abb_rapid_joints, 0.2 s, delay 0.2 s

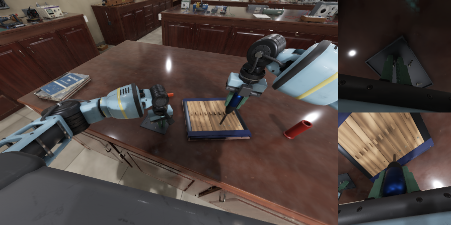R joints 116 31 -78 84 -93 100 -118, 575 -177 188, -1 1 -100, -17 -99 0, 35. L joints 94 28 -78 91 68 -90 -87, 524 123 15, 0 0 -100, -53 84 -1, 9. Torso joints 384. Base. Head 12 50. Camera 198 15 523, 63 13 -76, 20 -98 0
T_ROB_R: MoveAbsJ [115.8,31.3,-78.4,84.1,-93.0,99.7,-118.0], vmax, fine, tool0;
T_ROB_R: g_MoveTo 34.8;
T_ROB_L: MoveAbsJ [93.8,27.6,-77.7,91.2,68.2,-90.4,-86.5], vmax, fine, tool0;
T_ROB_L: g_MoveTo 9.2;
Set_torso [383.9];
Set_base [0.0,0.0,0.0];
Set_head [11.6,49.6];

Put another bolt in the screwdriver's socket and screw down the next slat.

T_ROB_R: MoveAbsJ [115.5,31.3,-78.5,84.2,-93.2,99.4,-117.9], vmax, fine, tool0;
T_ROB_R: g_MoveTo 24.9;
T_ROB_L: MoveAbsJ [93.7,27.4,-77.8,90.9,68.0,-90.2,-86.6], vmax, fine, tool0;
T_ROB_L: g_MoveTo 8.6;
